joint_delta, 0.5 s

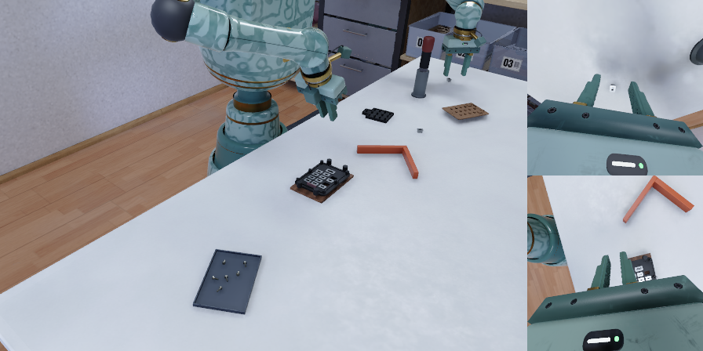R joints 85 56 -101 115 -107 62 -51, 412 -168 901, 1 42 -91, 100 0 0, 18. L joints 80 68 -107 71 -104 68 -61, 443 538 806, 0 0 -100, -70 -71 0, 50. Torso joints 338. Base. Camera 1021 -1088 1446, -55 62 -55, 75 67 0

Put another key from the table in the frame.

L495499501494503493498500 B500500500
